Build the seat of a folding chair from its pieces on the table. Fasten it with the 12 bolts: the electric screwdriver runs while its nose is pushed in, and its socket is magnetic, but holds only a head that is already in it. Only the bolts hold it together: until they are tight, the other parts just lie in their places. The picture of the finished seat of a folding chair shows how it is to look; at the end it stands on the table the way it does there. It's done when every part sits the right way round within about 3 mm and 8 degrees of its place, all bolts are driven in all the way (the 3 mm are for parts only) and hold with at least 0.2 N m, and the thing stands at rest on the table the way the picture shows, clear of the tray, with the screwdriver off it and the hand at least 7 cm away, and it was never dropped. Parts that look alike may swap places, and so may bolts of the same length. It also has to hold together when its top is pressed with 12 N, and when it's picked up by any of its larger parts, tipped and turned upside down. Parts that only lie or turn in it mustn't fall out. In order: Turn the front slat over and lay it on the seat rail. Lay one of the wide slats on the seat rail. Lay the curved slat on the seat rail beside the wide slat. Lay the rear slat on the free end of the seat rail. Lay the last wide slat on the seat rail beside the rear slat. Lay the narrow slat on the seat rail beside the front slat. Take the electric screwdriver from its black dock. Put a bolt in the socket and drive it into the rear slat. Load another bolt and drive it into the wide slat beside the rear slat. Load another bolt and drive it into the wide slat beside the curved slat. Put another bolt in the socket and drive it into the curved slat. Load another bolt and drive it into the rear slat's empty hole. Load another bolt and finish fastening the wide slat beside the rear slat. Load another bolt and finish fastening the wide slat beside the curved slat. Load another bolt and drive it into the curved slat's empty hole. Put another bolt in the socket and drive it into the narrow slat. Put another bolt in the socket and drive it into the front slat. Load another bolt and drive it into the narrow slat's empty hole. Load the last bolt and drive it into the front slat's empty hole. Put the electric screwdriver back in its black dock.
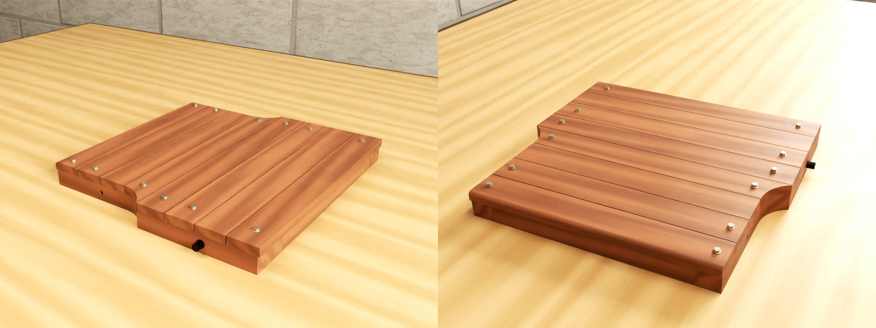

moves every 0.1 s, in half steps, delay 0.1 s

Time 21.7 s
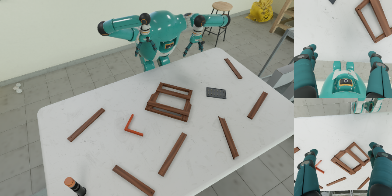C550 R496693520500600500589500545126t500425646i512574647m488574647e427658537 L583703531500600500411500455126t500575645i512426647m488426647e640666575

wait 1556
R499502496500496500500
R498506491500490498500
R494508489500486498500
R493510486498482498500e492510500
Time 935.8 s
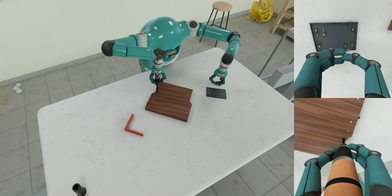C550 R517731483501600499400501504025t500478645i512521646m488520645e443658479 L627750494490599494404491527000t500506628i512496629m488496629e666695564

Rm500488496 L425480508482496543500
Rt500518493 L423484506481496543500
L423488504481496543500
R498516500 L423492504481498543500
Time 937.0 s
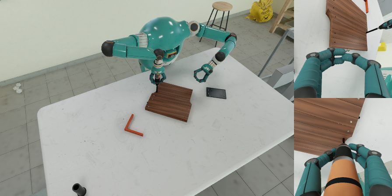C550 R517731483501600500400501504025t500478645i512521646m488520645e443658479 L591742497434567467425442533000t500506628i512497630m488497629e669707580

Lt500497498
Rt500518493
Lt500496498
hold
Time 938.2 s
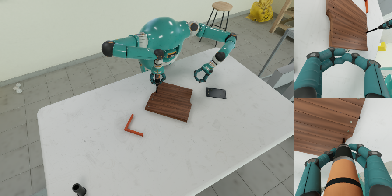C550 R517732483501600499400501504025t500478645i512521646m488520645e443658479 L591742497434567467425442533000t500506629i512497630m488497630e669707580

hold
hold
Rt500518493
hold
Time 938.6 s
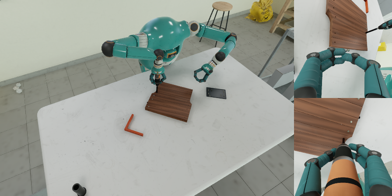C550 R517732483501600499400501504025t500478645i512521646m488520645e443659479 L591742497434567467425442533000t500506629i512497630m488497630e669707580

hold
hold
hold
R498514500t500517493
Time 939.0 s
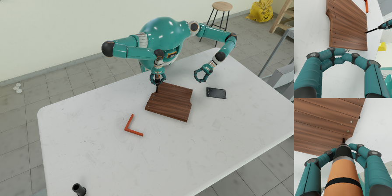C550 R517732483501600499400501504025t500478645i512521646m488520645e443659479 L591742497434567467425442533000t500506629i512497630m488497630e669707580

hold
R498514500
hold
hold
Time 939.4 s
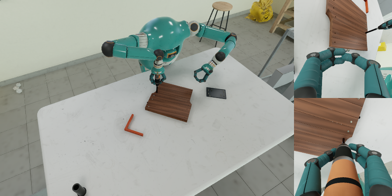C550 R517732483501600499400501504025t500478645i512521646m488520645e443659479 L591742497434567467425442533000t500506629i512497630m488497630e669707580

R498514500t500518493
hold
hold
hold
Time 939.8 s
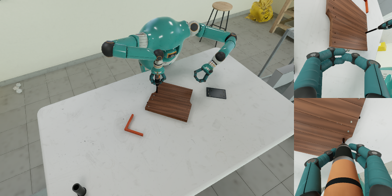C550 R517732483501600500400501504025t500478645i512521646m488520645e443659479 L591742497434567467425442533000t500506629i512497630m488497630e669707580

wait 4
R498510500500498500500
R498504500500496500500
R498498500500496500500
R498492500
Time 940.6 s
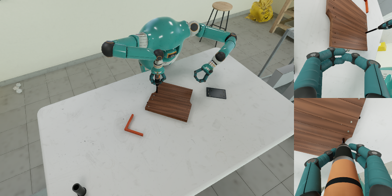C550 R517732483501600499400501502025t500478645i512521646m488520645e443659479 L591742497434567467425442533000t500506629i512497630m488497630e669707580

R498490500
R500490500t500518493
R502488500t500517493m500489496
R500490500
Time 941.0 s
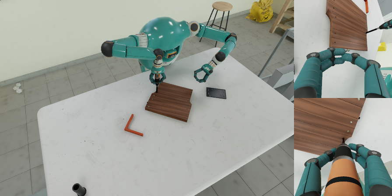C550 R516730483501600500400501502026t500478645i512521646m488520646e442658479 L591742496434567467425442533000t500506629i512497630m488497630e669707580

R500496500i500487496
hold
hold
Rm500490497
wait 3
Rt500516494
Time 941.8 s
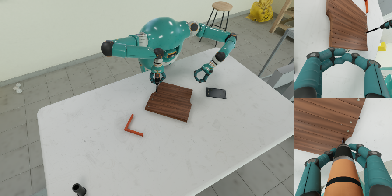C550 R516729483501600499400501502026t500478645i512521646m488520646e442658479 L591742497434567467425442533000t500506629i512497630m488497630e669707580

hold
hold
hold
Ri500488496
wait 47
R500494500
R500488500
R502474502
R503464503500500498500
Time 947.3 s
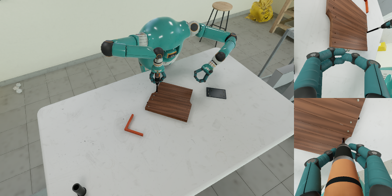C550 R517727483501600500400501502026t500478645i512521646m488520646e442658480 L591742497434567467425442533000t500506629i512497630m488497630e669707580

R513454499503502495500e496484511
R525448497506504489500
R542446497511506480500
R558448496513508470500
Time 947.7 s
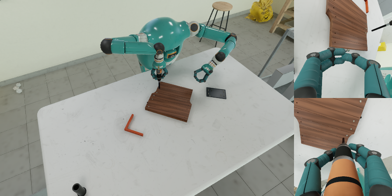C550 R522717483510599504401510505026t500478645i512521646m488520646e442655482 L591742497434567467425442533000t500506629i512497630m488497630e669707580

R572452497516512465500
R582458501521514461500
R586462500523514460500
R586464498523512458500e510502492
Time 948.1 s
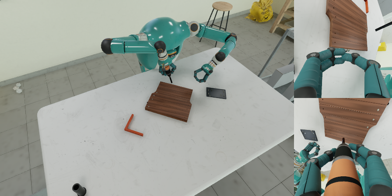C550 R537708483534593514406532515026t500478645i512521646m488520646e443655481 L591742497434567467425442533000t500506629i512497630m488497630e669707580

R580468499521512460500
R567476500519510467500
R551484499516508475500
R535488497510506482500
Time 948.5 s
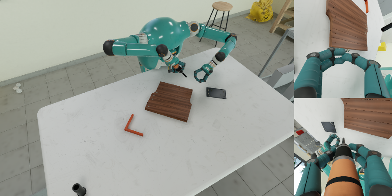C550 R554702483558578524419551529026t500478645i512521646m488520646e446656478 L591742497434567467425442533000t500506629i512497630m488497630e669707580

R519492498
R506496499501500496500
hold
hold
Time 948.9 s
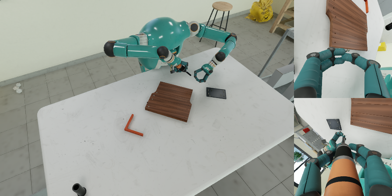C550 R558701482563573525423556532026t500478645i512521646m488520646e447657477 L591742497434567467425442533000t500506629i512497630m488497630e669707580

hold
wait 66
R503504503503504503500
R511512504507508504500
R523524509511514506500
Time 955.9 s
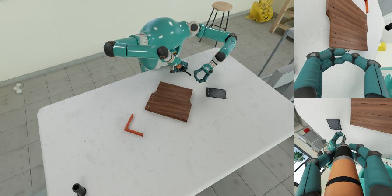C550 R558701483563573525423555533026t500478645i512521646m488520646e447657477 L591742497434567467425442533000t500506629i512497630m488497630e669707580

R534536512516520510500
R540542515518524510500
R539542517519524508500e545488483
R532534515515518505500
